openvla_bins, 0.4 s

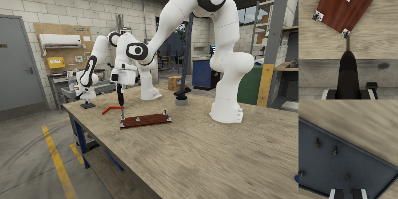R -571 23 1303, 7 95 29, -93 -4 37, 12. L -159 -53 776, -14 98 13, 66 19 -73, 28. Camera 1168, -7 -95 -30

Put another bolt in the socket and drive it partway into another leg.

128 130 129 128 128 128 38 128 128 128 128 128 128 0
